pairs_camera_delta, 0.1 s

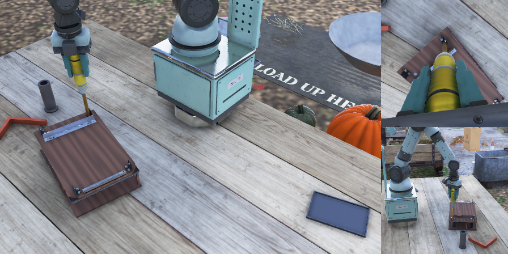R -319 -159 1146, 1 75 66, 100 -4 4, 33. Camera 871, -1 -75 -66

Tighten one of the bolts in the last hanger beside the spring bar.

position x=+1 y=+3 z=+2 rotation rx=-0.3 ry=+0.1 rz=-0.1 grip=-32
